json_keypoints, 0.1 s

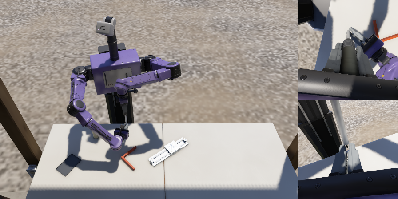R 351 -4 122, -85 46 -27, 48 88 -1, 7. L 339 0 288, 0 0 -100, 100 -5 0, 29. Base. Camera 1498 -99 1486, -70 16 -70, 24 97 -2
{"right": {"points": [452.5, -58.9, 154.9, 344.4, -16.2, 122.0, 357.3, 7.7, 121.8]}, "left": {"points": [339.9, 0.2, 408.3, 364.1, -0.8, 288.2, 314.9, 1.8, 288.3]}, "base": [0.0, 0.0, 0.000]}

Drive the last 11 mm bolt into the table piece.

{"right": {"points": [452.2, -59.0, 154.7, 341.8, -20.5, 121.9, 359.3, 11.9, 121.7]}, "left": {"points": [339.8, 0.3, 409.1, 349.6, 0.0, 289.1, 329.4, 1.0, 289.2]}}
